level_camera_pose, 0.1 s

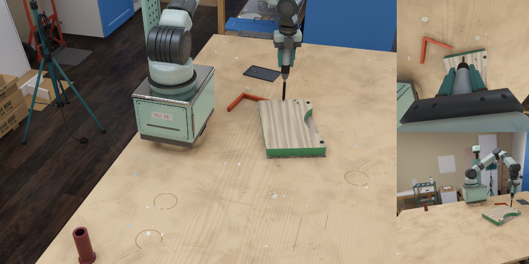R 291 788 1516, 0 100 0, 100 0 -3, 32. Camera 1749, -3 58 81, 100 5 0
R573697629500600500600500497032

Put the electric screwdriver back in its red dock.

R573694629500600500600500497000
